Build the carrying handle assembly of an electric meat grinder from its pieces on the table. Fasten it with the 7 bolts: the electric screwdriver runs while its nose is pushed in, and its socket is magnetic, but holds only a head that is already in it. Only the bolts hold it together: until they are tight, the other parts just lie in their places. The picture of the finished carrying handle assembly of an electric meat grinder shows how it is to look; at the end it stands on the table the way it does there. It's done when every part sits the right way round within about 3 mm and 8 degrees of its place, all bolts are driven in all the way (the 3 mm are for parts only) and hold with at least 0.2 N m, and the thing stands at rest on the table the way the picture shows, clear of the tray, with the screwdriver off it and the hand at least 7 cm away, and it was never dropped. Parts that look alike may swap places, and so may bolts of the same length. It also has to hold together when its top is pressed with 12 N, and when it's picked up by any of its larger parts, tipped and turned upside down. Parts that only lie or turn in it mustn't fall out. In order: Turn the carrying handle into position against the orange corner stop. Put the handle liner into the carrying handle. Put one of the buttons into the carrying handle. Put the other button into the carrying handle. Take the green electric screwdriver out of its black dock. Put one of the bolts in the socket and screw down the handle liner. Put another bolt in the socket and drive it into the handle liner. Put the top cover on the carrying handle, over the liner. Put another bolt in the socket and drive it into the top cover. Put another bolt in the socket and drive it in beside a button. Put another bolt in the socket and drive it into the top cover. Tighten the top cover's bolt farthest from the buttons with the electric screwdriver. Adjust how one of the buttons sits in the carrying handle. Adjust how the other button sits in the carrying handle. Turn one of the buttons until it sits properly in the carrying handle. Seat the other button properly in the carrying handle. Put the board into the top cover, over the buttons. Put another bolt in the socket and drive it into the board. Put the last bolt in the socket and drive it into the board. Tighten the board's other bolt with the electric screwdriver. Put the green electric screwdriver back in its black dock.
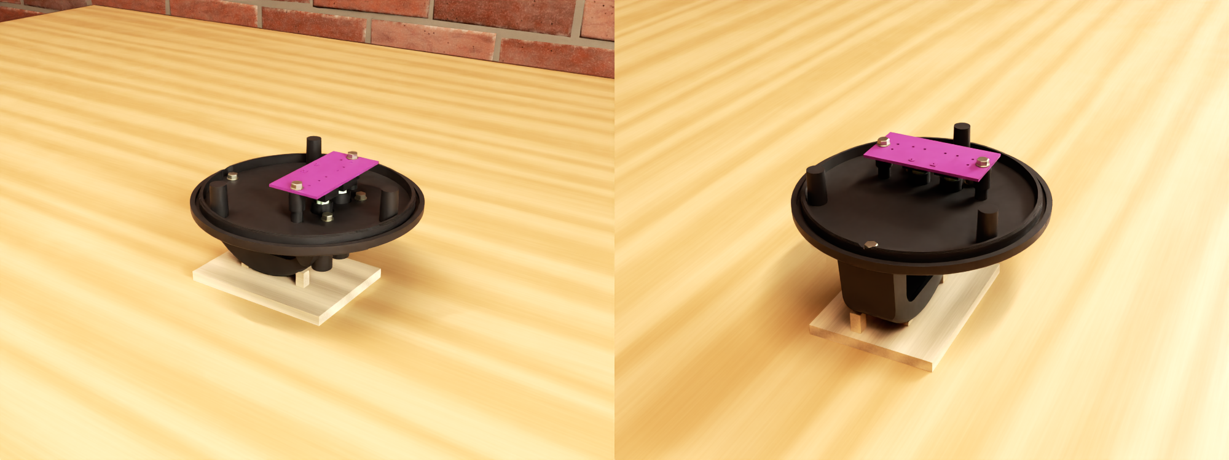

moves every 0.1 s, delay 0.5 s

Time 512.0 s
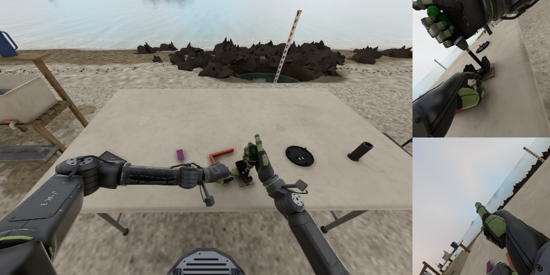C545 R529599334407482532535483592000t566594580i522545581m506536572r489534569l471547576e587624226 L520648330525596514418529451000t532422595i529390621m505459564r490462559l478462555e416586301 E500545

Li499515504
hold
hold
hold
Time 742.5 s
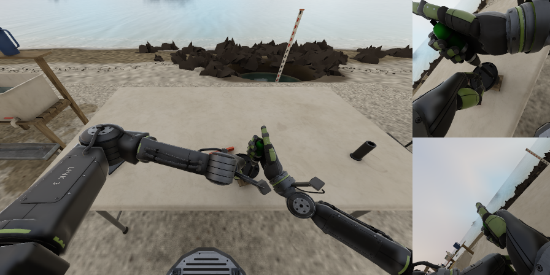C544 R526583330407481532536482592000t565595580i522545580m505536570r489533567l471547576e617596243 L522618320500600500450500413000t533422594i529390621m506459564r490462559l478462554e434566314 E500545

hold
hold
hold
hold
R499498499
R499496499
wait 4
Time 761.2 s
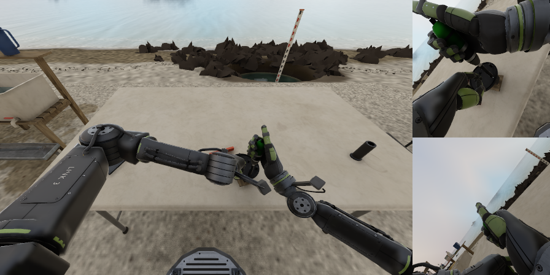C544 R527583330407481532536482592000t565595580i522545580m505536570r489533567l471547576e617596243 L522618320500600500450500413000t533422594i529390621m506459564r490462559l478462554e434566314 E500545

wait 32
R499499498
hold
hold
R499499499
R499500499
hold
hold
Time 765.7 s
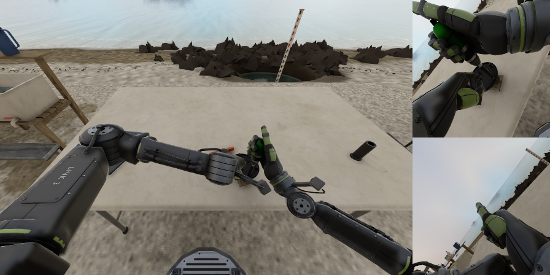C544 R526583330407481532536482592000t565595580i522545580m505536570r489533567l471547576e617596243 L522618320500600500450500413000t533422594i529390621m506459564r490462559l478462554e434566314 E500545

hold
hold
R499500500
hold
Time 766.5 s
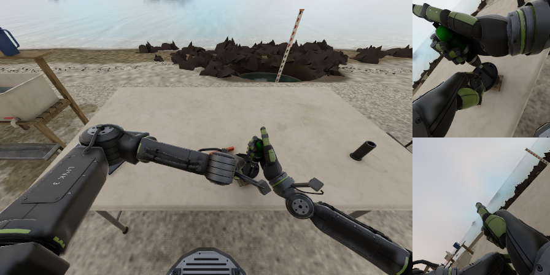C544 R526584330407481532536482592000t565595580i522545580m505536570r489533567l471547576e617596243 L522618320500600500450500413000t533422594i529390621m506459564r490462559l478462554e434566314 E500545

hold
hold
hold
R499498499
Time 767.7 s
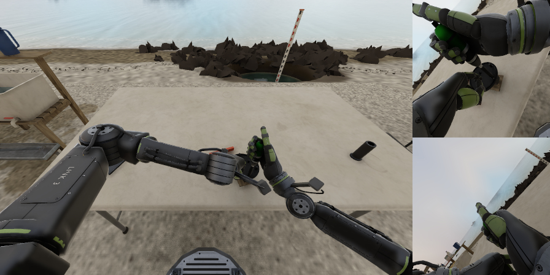C544 R526583330407481532536482592000t565595580i522545580m505536570r489533567l471547576e617596243 L522618320500600500450500413000t533422594i529390621m506459564r490462559l478462554e434566314 E500545

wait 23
R500499499499499500500
hold
hold
hold
hold
R499499499
R499500499
R499501499
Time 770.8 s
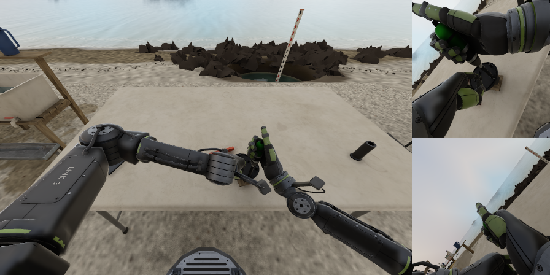C544 R527583330407481532535483592000t565595580i522545580m505536570r489533567l471547576e617595243 L522618320500600500450500413000t533422594i529390621m506459564r490462559l478462554e434566314 E500545

R499501499
R499501499
hold
hold
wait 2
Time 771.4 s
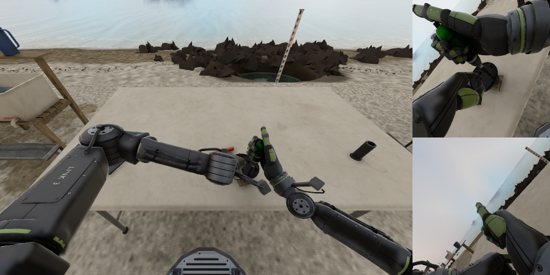C544 R527584330407481532535483592000t565595580i522545580m505536570r489533567l471547576e617596243 L522618320500600500450500413000t533422594i529390621m506459564r490462559l478462554e434566314 E500545

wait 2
Ri500501500m500502501r500502501l500500499
hold
R498499499i500500499m500500499r500500498
hold
R499499499
hold
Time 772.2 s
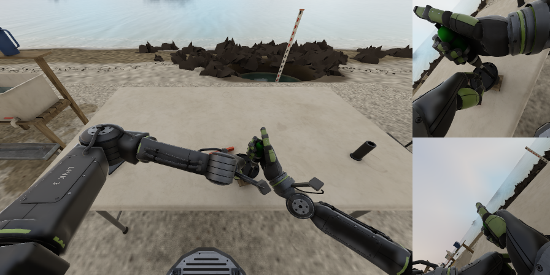C544 R527585330407481532535483592000t565595580i522545580m505536570r489533568l471547575e617596243 L522618320500600500450500413000t533422594i529390621m506459564r490462559l478462554e434566314 E500545

hold
R499500499
hold
hold
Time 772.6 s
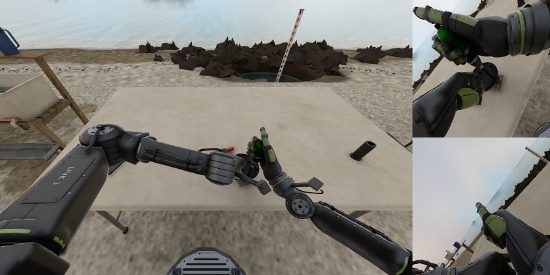C544 R526585330407481532535483592000t565595580i522545580m505536570r489533567l471547575e617596243 L522618320500600500450500413000t533422594i529390621m506459564r490462559l478462554e434566314 E500545

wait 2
R499500499
R499498499
R500498499
R502498500
R502498500
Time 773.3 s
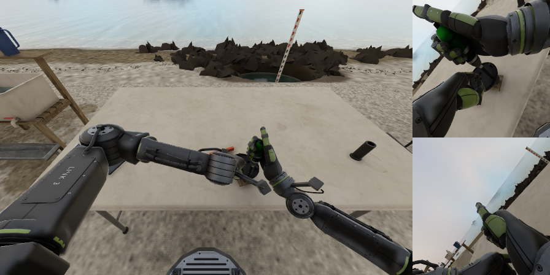C544 R526584330407481532535483592000t565595580i522545580m505536570r489533567l471547575e617596243 L522618320500600500450500413000t533422594i529390621m506459564r490462559l478462554e434566314 E500545

hold
R499499499
R499500499
R499501499
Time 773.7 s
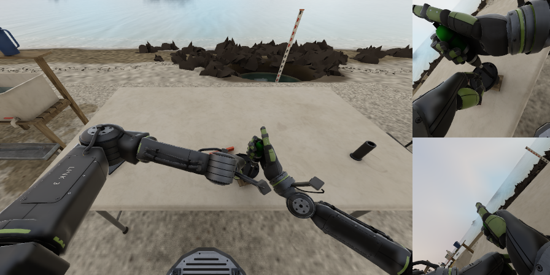C544 R527584330407481532535483592000t565595580i522545580m505536570r489533567l471547575e617596243 L522618320500600500450500413000t533422594i529390621m506459564r490462559l478462554e434566314 E500545

R499501499
hold
R499500499
hold
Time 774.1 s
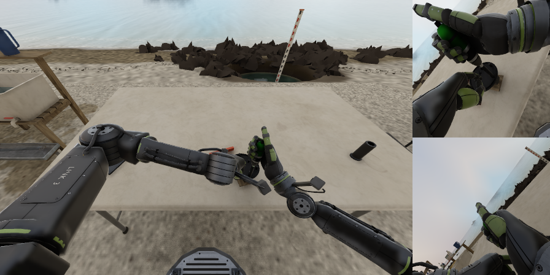C544 R527584331407481532535483592000t565595580i522545580m505536570r489533567l471547575e617595243 L522618320500600500450500413000t533422594i529390621m506459564r490462559l478462554e434566314 E500545

hold
hold
hold
hold
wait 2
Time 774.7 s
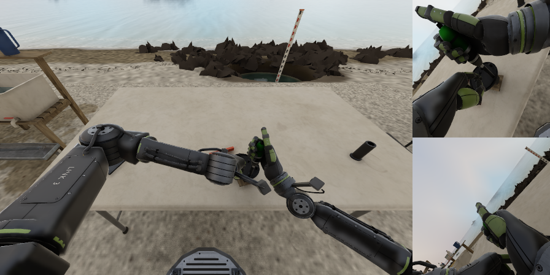C544 R527585331407482532535483592000t565595580i522545580m505536570r489533567l471547575e617595243 L522618320500600500450500413000t533422594i529390621m506459564r490462559l478462554e434566314 E500545

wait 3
R499498499
R499496499
R499495499
hold
hold
R498498499
R498499499
R499500499
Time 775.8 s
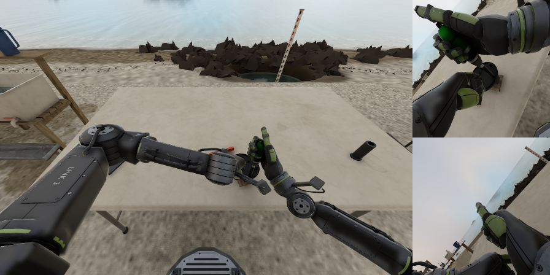C544 R527584331407481532535483592000t565595580i522545580m505536570r489533567l471547575e617595243 L522618320500600500450500413000t533422594i529390621m506459564r490462559l478462554e434566314 E500545

R499501499
R499501499
hold
R499500499
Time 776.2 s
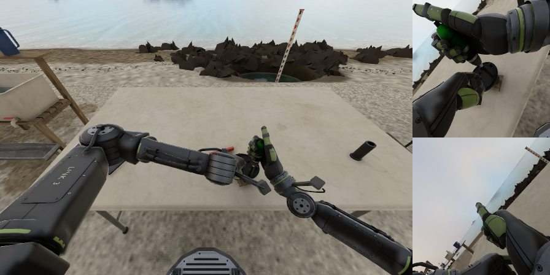C544 R527584331407481532535483592000t565595580i522545580m505536570r489533567l471547575e617596243 L522618320500600500450500413000t533422594i529390621m506459564r490462559l478462554e434566314 E500545

hold
hold
hold
hold
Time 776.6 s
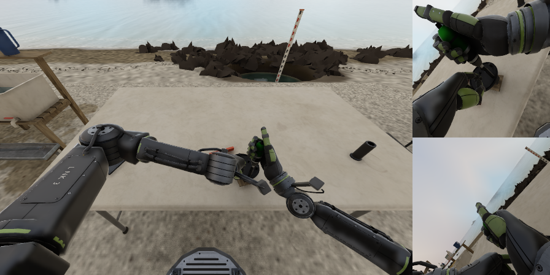C544 R527585331407481532535483592000t565595580i522545580m505536570r489533567l471547575e617596243 L522618320500600500450500413000t533422594i529390621m506459564r490462559l478462554e434566314 E500545

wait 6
R499498500
R499496500
R498495499
hold
hold
hold
R499499499
R499500499
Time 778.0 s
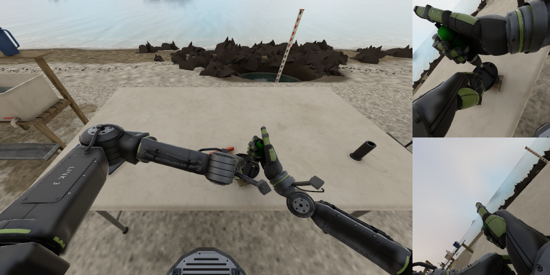C544 R527584331407482532535483592000t565595580i522545580m505536570r489533567l471547575e617596243 L522618320500600500450500413000t533422594i529390621m506459564r490462559l478462554e434566314 E500545

R499501499
R499501499
hold
R498500499
hold
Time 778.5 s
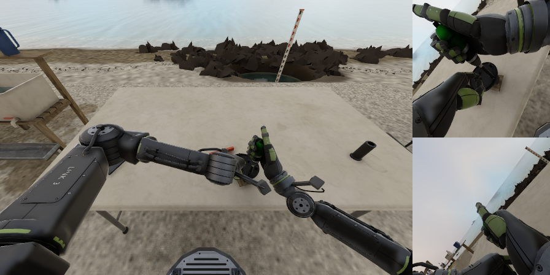C544 R527584331407481532535483592000t565595580i522545580m505536570r489533567l471547575e617596243 L522618320500600500450500413000t533422594i529390621m506459564r490462559l478462554e434566314 E500545

hold
R499499499
hold
hold
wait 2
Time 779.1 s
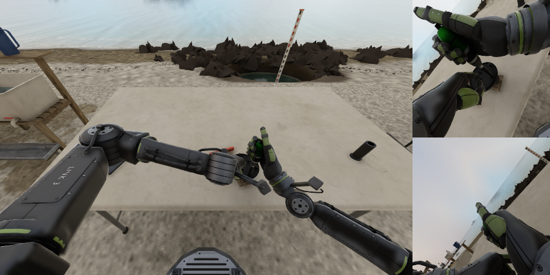C544 R526585331407482532535483592000t565595580i522545580m505536570r489533567l471547575e617596243 L522618320500600500450500413000t533422594i529390621m506459564r490462559l478462554e434566314 E500545

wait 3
R499497499
R499496498
hold
R500497499
R500497499
hold
R499499499
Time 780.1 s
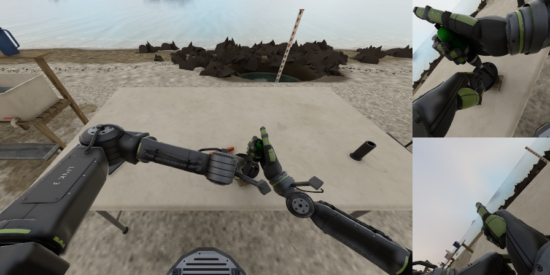C544 R527584331407482532535483592000t565595580i522545580m505536570r489533567l471547575e617596243 L522618320500600500450500413000t533422594i529390621m506459564r490462559l478462554e434566314 E500545

R499501499
R499501499
R499501499
hold
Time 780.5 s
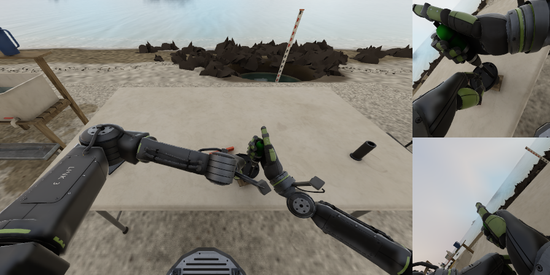C544 R527584330407481532535483592000t565595580i522545580m505536570r489533567l471547575e617596243 L522618320500600500450500413000t533422594i529390621m506459564r490462559l478462554e434566314 E500545

hold
hold
hold
hold
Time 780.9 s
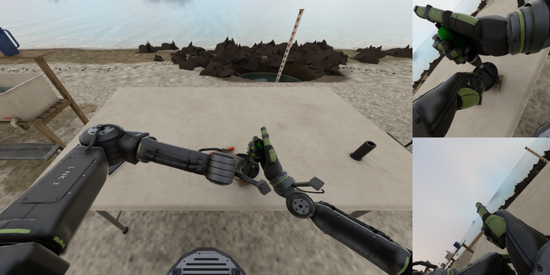C544 R527584330407481532535483592000t565595580i522545580m505536570r489533567l471547575e617596243 L522618320500600500450500413000t533422594i529390621m506459564r490462559l478462554e434566314 E500545

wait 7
R499497499
R499495499
R500495499
hold
hold
R499498500
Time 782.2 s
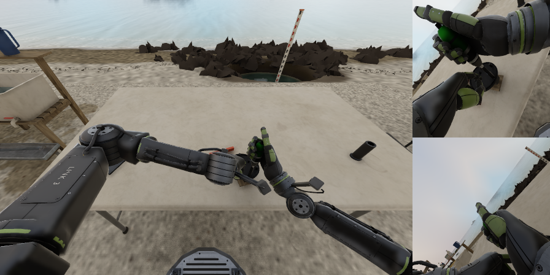C544 R527585331407482532535483592000t565595580i522545580m505536570r489533567l471547575e617596243 L522618320500600500450500413000t533422594i529390621m506459564r490462559l478462554e434566314 E500545

R499499500
R499501500
R499502499m500501499
R499501499
R499500499
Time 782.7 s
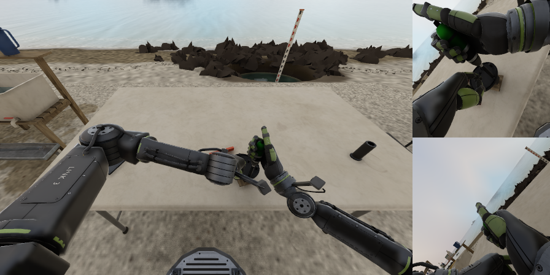C544 R527584330407481532535483592000t565595580i522545580m505536570r489533567l471547575e617596243 L522618320500600500450500413000t533422594i529390621m506459564r490462559l478462554e434566314 E500545

hold
hold
hold
hold
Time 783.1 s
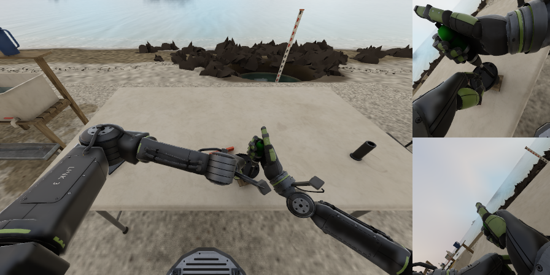C544 R527585331407481532535483592000t565595580i522545580m505536570r489533567l471547575e617596243 L522618320500600500450500413000t533422594i529390621m506459564r490462559l478462554e434566314 E500545

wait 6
R499499499
R499497499
R499495499
R498495498
hold
hold
hold
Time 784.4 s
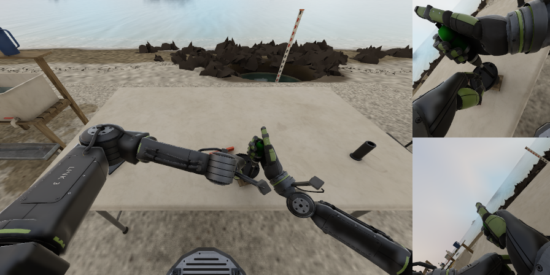C544 R527585331407482532535483592000t565595580i522545580m505536570r489533567l471547575e617596243 L522618320500600500450500413000t533422594i529390621m506459564r490462559l478462554e434566314 E500545

R499499499
R499500499
R499501499
hold
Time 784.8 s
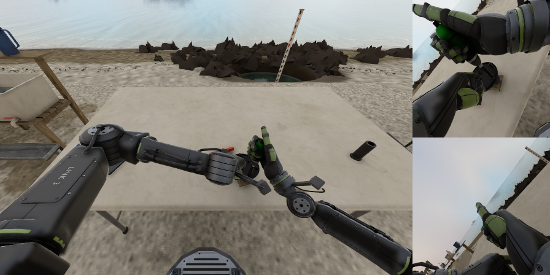C544 R527584330407481532535483592000t565595580i522545580m505536570r489533567l471547575e617596243 L522618320500600500450500413000t533422594i529390621m506459564r490462559l478462554e434566314 E500545

hold
R499499499
hold
hold
hold
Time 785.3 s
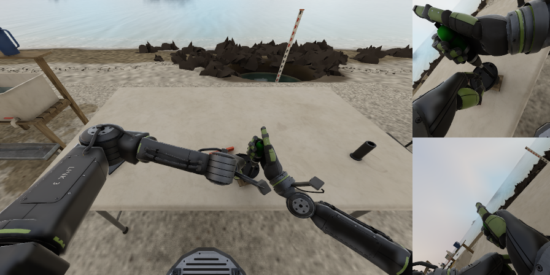C544 R527584331407481532535483592000t565595580i522545580m505536570r489533567l471547575e617596243 L522618320500600500450500413000t533422594i529390621m506459564r490462559l478462554e434566314 E500545

hold
hold
Ri500501500m500502501r500502501
R499499499i500500499m500500499r500501499
R499500499
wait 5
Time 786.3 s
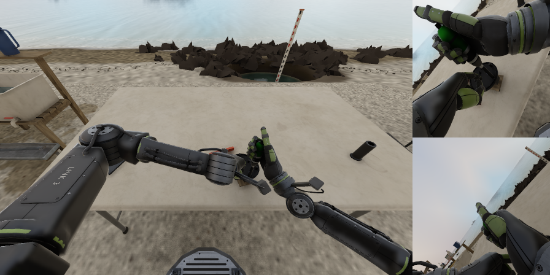C544 R527585331407481532535483592000t565595580i522545581m505536570r489533567l471547575e617596243 L522618320500600500450500413000t533422594i529390621m506459564r490462559l478462554e434566314 E500545

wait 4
R499498499
R499496499
R500495499
R501496500
hold
hold
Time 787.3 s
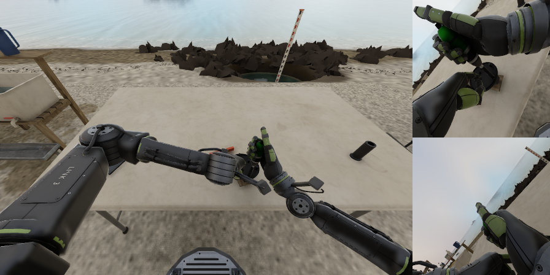C544 R527585331407482532535483592000t565595580i522545580m505535570r489533567l471547575e617596243 L522618320500600500450500413000t533422594i529390621m506459564r490462559l478462554e434566314 E500545

hold
R499500499
hold
R499501498
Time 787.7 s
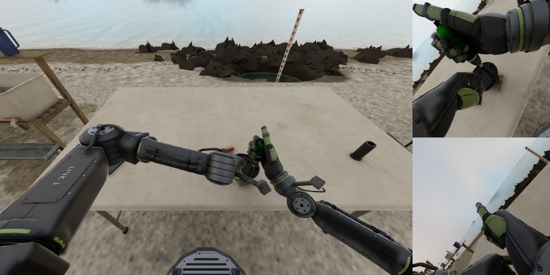C544 R527584331407481532535483592000t565595580i522545580m505535570r489533567l471547575e617596243 L522618320500600500450500413000t533422594i529390621m506459564r490462559l478462554e434566314 E500545

hold
hold
hold
hold
hold
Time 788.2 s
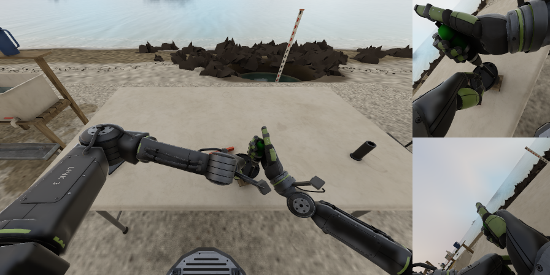C544 R527584331407481532535483592000t565595580i522545580m505535570r489533567l471547575e617596243 L522618320500600500450500413000t533422594i529390621m506459564r490462559l478462554e434566314 E500545

hold
hold
Ri500501500m500502501r500502501
R499499499
Ri500500499m500500498r500500498
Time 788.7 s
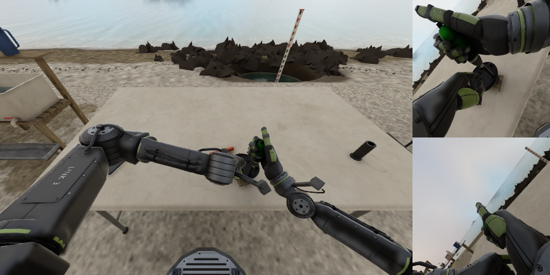C544 R527585331407481532535483592000t565595580i522545580m505535570r489533567l471547575e617596243 L522618320500600500450500413000t533422594i529390621m506459564r490462559l478462554e434566314 E500545

R499500499
hold
hold
hold
